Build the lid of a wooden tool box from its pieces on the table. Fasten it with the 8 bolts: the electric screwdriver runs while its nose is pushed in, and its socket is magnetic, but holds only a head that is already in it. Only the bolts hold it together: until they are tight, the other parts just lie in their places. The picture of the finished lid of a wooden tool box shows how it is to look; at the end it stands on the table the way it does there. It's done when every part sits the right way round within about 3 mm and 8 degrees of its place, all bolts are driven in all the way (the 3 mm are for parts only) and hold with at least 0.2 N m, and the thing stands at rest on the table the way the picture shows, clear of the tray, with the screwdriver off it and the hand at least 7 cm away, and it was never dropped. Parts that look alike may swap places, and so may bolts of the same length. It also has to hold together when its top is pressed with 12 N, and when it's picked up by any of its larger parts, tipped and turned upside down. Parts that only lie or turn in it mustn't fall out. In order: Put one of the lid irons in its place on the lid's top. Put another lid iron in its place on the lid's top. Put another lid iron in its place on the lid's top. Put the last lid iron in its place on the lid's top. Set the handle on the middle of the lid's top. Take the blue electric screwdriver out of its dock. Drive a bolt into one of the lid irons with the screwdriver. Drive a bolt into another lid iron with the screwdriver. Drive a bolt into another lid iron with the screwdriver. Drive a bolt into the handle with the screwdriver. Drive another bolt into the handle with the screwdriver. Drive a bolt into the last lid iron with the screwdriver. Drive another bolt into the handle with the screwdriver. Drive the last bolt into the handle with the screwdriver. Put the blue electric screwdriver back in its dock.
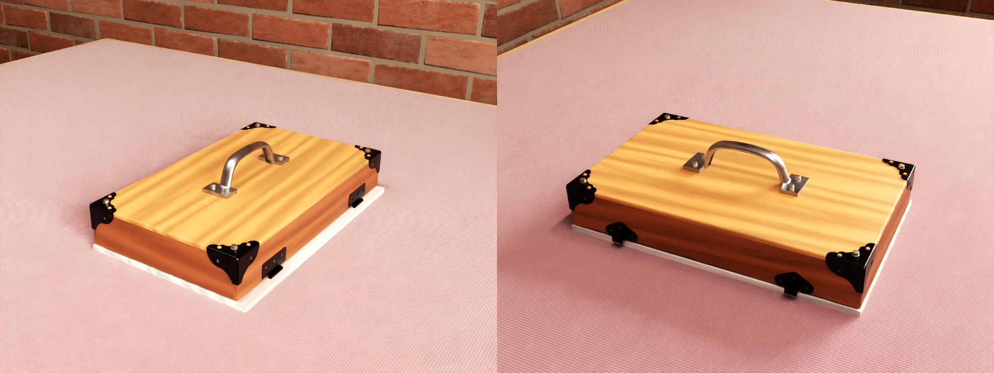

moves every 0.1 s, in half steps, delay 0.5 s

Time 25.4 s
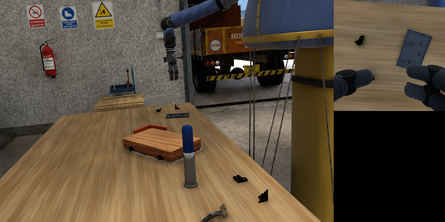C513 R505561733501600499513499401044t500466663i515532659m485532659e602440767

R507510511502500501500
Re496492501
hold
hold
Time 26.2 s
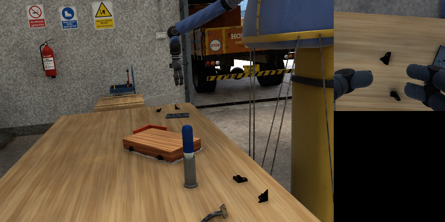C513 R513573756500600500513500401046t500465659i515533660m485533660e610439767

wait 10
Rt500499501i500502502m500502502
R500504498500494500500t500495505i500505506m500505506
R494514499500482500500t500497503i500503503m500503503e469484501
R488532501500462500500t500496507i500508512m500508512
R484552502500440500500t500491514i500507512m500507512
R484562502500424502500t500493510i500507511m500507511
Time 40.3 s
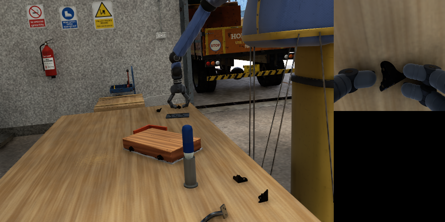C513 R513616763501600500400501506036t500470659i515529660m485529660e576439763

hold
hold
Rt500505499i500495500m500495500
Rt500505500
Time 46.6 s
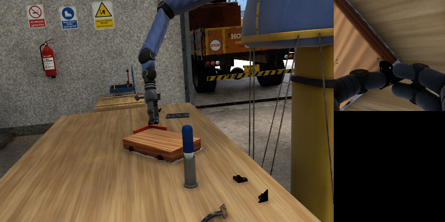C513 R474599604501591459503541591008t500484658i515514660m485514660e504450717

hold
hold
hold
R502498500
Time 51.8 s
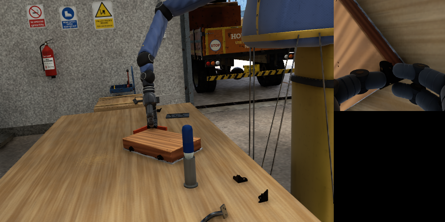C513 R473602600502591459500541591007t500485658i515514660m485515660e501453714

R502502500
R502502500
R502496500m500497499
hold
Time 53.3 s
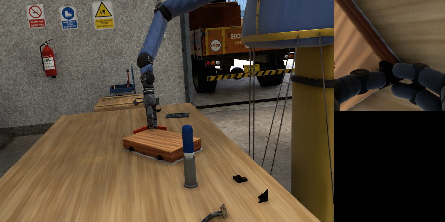C513 R473604600503591459500541591007t500485658i515514660m485514660e501454713

R502500491t500488501i500514500m500513499
R502500491t500493501i500510500m500509500
R502500491t500491501i500511500m500510500
R502502491t500496500i500503500m500503500
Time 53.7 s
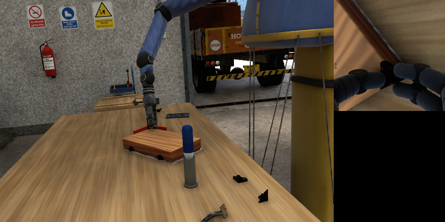C513 R472603599503591459500541591011t500482658i515515660m485516661e500454712

R502502491t500493500i500505500m500505500
hold
hold
hold
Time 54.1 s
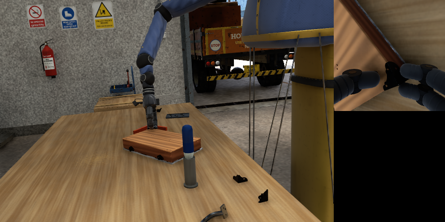C513 R473604598503591459500541591030t500474659i515526660m485526660e499454711

hold
hold
hold
R502498500
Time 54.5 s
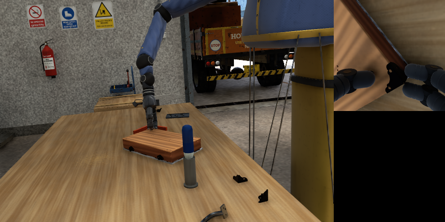C513 R472605596503591459500541591042t500467659i515531660m485531660e499455710

R502498501
R502494501
R504486499
R503482497
R503484493
R502490491
R500494492
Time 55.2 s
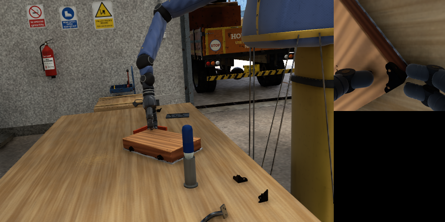C513 R473605597503591459500541591044t500466659i515532660m485532660e499455710

R501496494
R502498491
R502498491
hold
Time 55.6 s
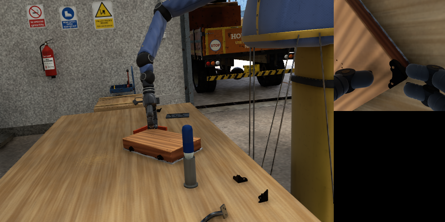C513 R473602596502591459500541591044t500466659i515532660m485532660e499454711

R502496500
R503494503
R504484507i500499500
R502470510
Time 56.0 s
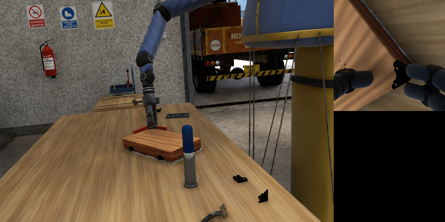C513 R473602595503591459500541591044t500466659i515533660m485532660e499454710

R502462510
R501462506
R500474500
R501486498
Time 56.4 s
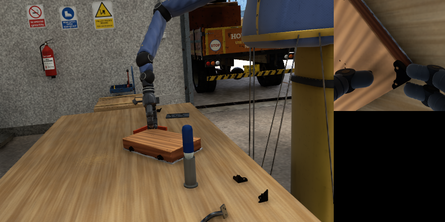C513 R473601595503591459500541591044t500466659i515533660m485533660e499454710

hold
R501498498
hold
hold
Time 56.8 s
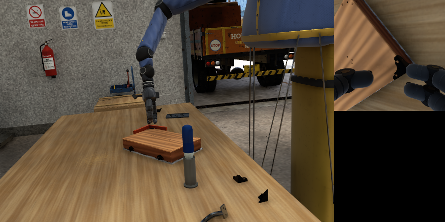C513 R473594597502591459500541591044t500466659i515533660m485533660e501450714

hold
hold
hold
hold
hold
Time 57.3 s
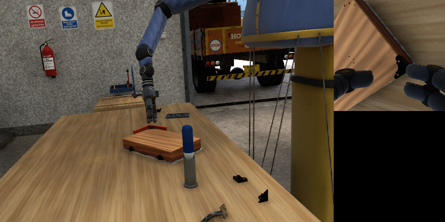C513 R473594597503591459500541591044t500466659i515533660m485533660e501449714

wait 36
R502496500
R503492505
R503486514e507488511
R503478532502502500500
R502470553503504497500
R501462576505508497500
R503458594507510496500e550462556
R502460608509512496500
R501464613511514495500t500499500i500501500m500501500
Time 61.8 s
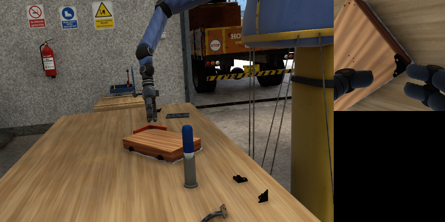C513 R473592599502591459500541591044t500466659i515532660m485533660e501448715

R502470616513514495500
R500472617513514495500
R500474617511514495500
R502478616511514495500
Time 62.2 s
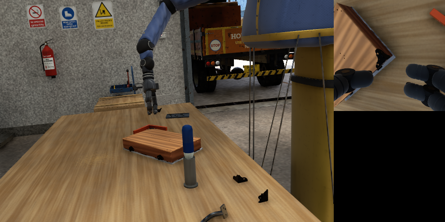C513 R473585614502593462506537593044t500466659i515532660m485533660e510441726

R503480618513514495500
R501480619513514495500
R501482619512514497500
R501484621512514497500
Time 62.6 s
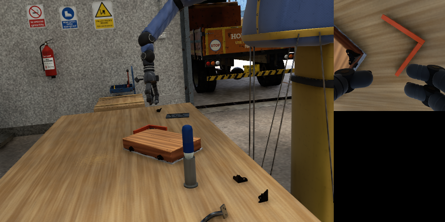C513 R473579640501595470517530594046t500465659i515533660m485533660e524435739

R502486623514514497500e556506528
R503488620514516497500
R503490620514516497500
R502488623514514499500e539492516
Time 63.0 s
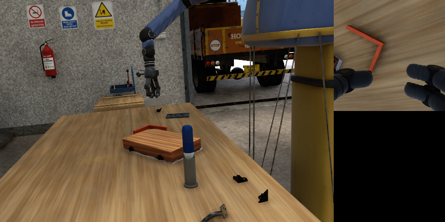C513 R473575666501597477528522594046t500465659i515533660m485533660e539432748

R502490623512514499500
R501490619512516499500
R504496616512514499500
R503502612512512499500e515498505
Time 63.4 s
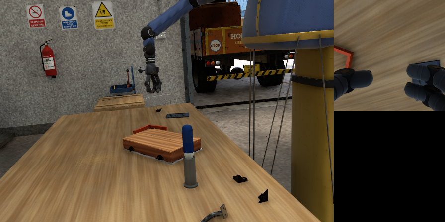C513 R473573693501599485539514591046t500465659i515533660m485533660e552432755

R504506598510510500500
R502508580508508500500
R502508553506504501500
R503504530504502501500
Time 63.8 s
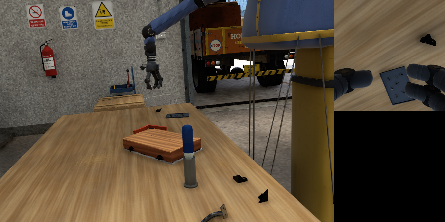C513 R473571720500600492549507587046t500465659i515533660m485533660e562432759

R503500514
hold
hold
hold
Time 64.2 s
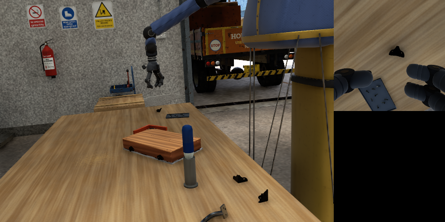C513 R473573741501600498556502583046t500465659i515533660m485533660e566432760

hold
hold
R501496498
hold
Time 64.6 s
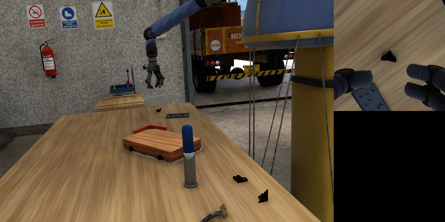C513 R473574746500600499556500583046t500465659i515533660m485533660e567432761

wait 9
Rt500499500i500502500m500501500
R505504497t500496504i500505505m500505505
R507518494500498500500t500496505i500503503m500503503
R510538491500496500500t500495508i500508512m500509512
R512556489500494500500t500491514i500505511m500505511
R512564489500492502500t500495509i500507511m500507511
R510562491500492502500t500490508i500508507m500508507
R511556493500494502500i500507504
